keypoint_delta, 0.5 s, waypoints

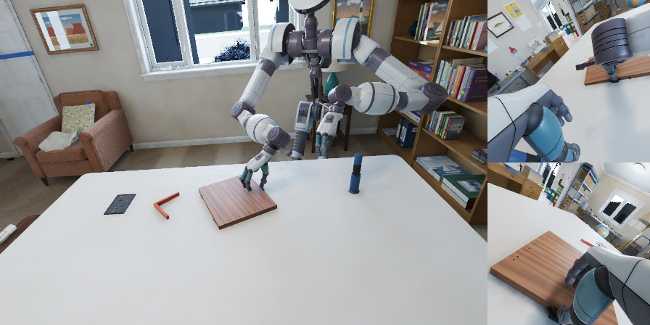R -8 721 1055, -13 99 -5, -90 -14 -41, 46, tips 21 24 153, 30 91 155, 6 91 154. L 318 584 1107, 0 100 1, 53 -1 85, 46, tips 22 -24 153, 30 -91 154, 6 -92 155. Base. Camera 760, -4 49 87, 100 9 0

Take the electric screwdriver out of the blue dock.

R503488500t500500500i500500500m500500500 L500500500502500503497500496t500500500i500500500m500500499
